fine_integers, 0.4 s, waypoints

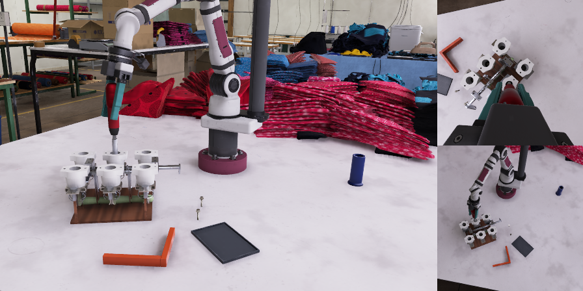R 385 -160 244, 25 -9 -96, -33 -95 0, 35. Camera 1215 547 495, -87 -40 -30, -43 90 3
38549,-15998,24442,30243,-5051,4062,3459

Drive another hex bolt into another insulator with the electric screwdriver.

38533,-16021,23779,30307,-5069,4109,2472
